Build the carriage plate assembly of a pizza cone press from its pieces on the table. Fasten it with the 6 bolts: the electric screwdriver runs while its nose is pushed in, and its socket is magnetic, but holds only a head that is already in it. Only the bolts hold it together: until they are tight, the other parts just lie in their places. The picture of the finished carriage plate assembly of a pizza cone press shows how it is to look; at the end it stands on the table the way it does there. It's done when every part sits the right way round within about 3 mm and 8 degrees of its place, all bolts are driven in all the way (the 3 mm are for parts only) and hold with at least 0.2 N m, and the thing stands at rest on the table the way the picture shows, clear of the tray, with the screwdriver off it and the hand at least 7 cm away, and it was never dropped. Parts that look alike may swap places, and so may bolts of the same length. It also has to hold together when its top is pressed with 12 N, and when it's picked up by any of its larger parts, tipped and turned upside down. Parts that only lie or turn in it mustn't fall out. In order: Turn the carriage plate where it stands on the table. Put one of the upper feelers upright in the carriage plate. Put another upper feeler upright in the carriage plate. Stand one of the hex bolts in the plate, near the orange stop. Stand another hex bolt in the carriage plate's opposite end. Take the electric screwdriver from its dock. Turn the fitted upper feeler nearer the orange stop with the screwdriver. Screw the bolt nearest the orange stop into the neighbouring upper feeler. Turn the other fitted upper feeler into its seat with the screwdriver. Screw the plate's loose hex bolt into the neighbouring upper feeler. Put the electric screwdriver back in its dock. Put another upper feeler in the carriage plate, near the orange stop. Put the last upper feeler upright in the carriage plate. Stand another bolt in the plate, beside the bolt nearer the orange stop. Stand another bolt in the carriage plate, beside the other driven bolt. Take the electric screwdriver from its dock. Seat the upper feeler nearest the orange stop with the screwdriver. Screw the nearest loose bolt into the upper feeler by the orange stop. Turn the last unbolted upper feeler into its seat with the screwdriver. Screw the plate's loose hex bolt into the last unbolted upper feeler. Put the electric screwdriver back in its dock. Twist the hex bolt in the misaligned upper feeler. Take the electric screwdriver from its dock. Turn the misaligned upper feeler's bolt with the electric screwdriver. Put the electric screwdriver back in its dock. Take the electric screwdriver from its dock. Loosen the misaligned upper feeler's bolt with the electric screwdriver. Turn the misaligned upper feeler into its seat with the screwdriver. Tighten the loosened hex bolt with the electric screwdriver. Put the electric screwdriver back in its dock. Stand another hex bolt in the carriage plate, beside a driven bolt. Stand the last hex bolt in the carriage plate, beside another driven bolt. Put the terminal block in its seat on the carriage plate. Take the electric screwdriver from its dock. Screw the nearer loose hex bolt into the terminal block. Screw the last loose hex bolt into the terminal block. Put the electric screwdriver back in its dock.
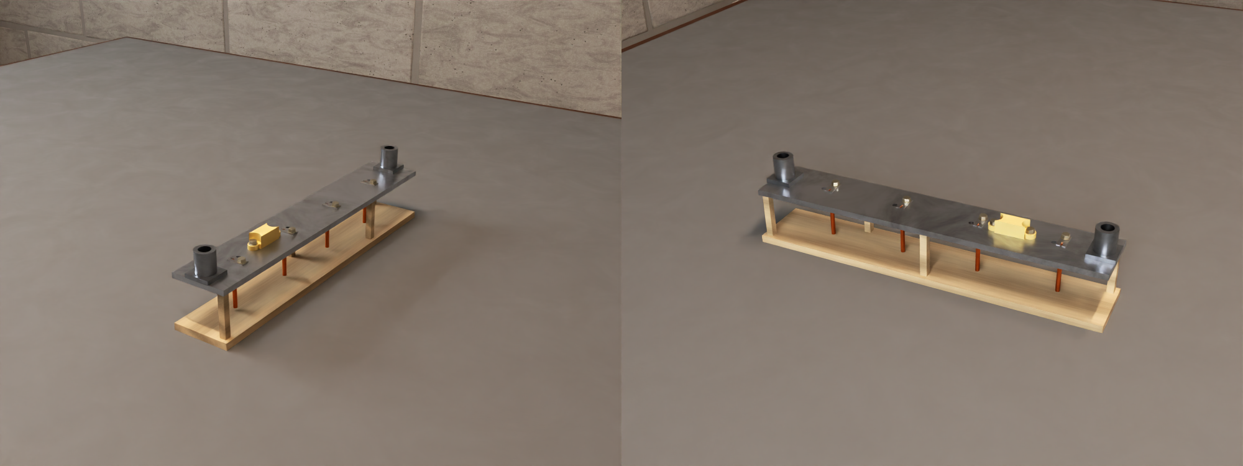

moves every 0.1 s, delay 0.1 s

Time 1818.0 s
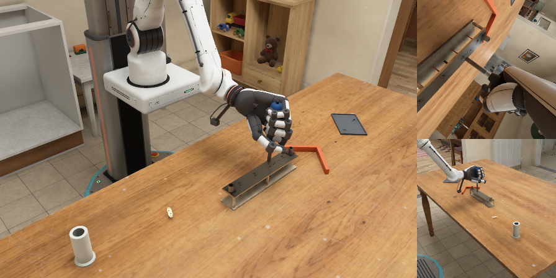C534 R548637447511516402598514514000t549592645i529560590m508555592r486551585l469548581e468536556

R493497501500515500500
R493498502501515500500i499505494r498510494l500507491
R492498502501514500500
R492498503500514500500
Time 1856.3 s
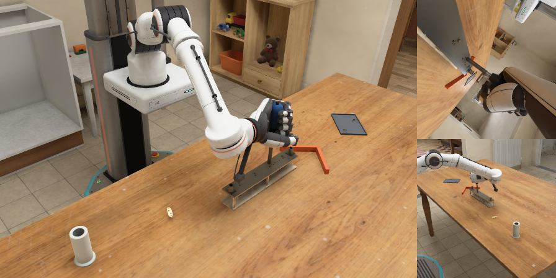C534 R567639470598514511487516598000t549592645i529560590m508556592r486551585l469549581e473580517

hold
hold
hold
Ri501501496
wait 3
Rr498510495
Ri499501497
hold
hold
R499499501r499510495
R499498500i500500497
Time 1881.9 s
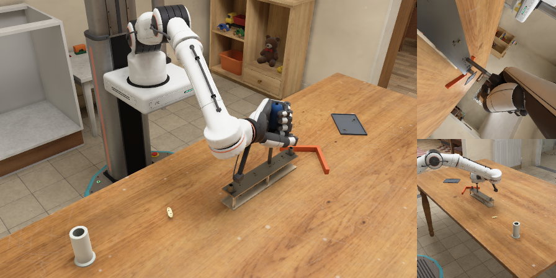C534 R567639470599513510488516598000t549592645i529559590m508555591r486551585l469549581e473579517

R500494498500504501500
R500495496500509501500
R499497494499512501500
R497498493499514502500
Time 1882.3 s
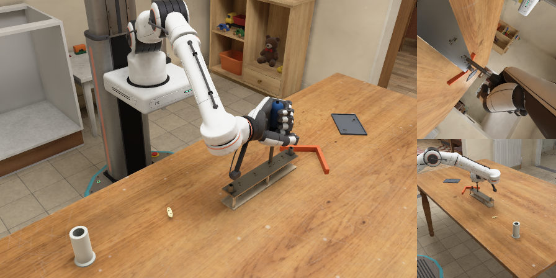C534 R568638468599513501497515599000t549592645i529559590m508555591r487551585l469549581e472576519

R496497493500514502500
R496498494500515502500r498511496
R496498494500515503500
R496498495500514503500
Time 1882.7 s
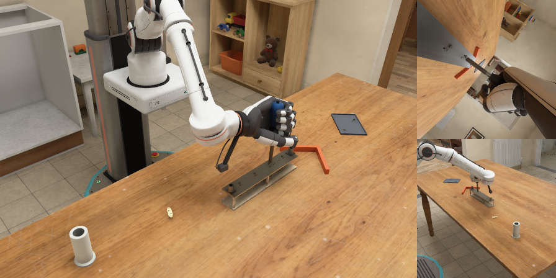C534 R567637463597513479519516597000t549592645i529559590m508555591r486551585l469549581e468565523

R496498494500514502500
R496498494500514502500
R496498495501514501500
R495498495501514501500
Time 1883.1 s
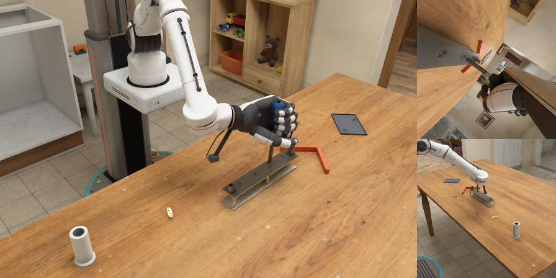C534 R565637459590515459539517591000t549592645i529559590m508555591r486551585l469549581e466556529

R494499496500514501500
R494498496500514501500
R493498496501514501500
R492497496501514501500
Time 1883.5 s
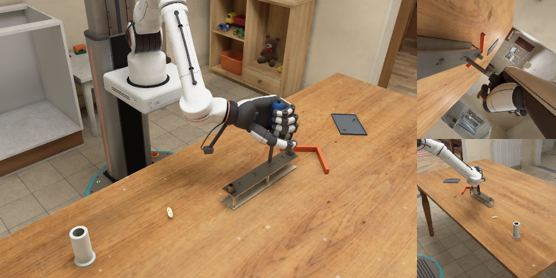C534 R563637455579514441557516580000t549592645i529559590m508555591r486551585l469549581e464550535

R492498497501514501500r498510496
R493499497501514501500i500500496
R493499497501513501500
R493499497501514501500
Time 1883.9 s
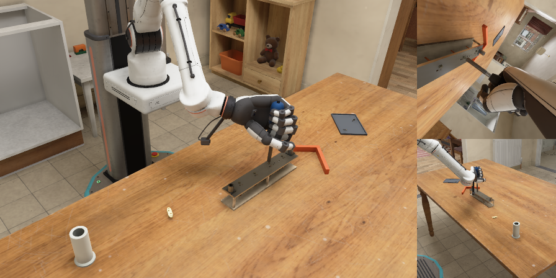C534 R559638452565515425573516567000t549592645i529559590m508555591r486551585l469549581e464544541

R493498498501514501500
R493498499500514500500
R492498498500514500500
R492498498501514500500
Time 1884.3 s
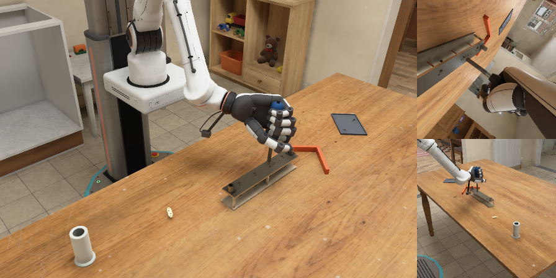C534 R555638450548515413585516550000t549592645i529559590m508555591r486551585l469549581e464540547

R492497499501514500500
R493498500501514501500
R493499500501514501500
R493498499500514500500
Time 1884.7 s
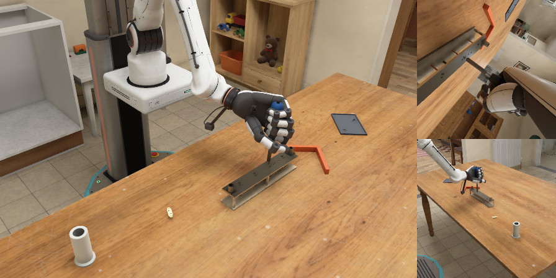C534 R551638448529516406594516531000t549592645i529559590m508555591r486551585l469549581e465538552

R492498500500514500500
R492498501500514500500
R493497502501514500500
R493497501501514500500i500501496
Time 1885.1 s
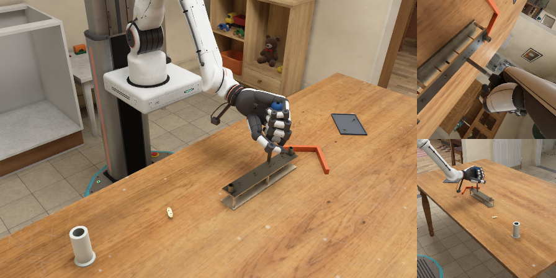C534 R547638447509516402598516511000t549592645i529559590m508555591r486551585l469549581e468536556

R493497501500514500500
R493498502500514500500
R493497503500514500500
R492496503500515499500
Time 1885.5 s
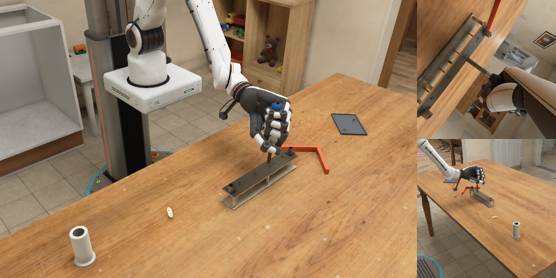C534 R543638448488517402598516491000t549592645i530560590m508555591r486551585l469549581e471536559

R492497503500515499500
R493497503500514500500
R493498504500514500500i499500495
R494498504500515500500r499510495
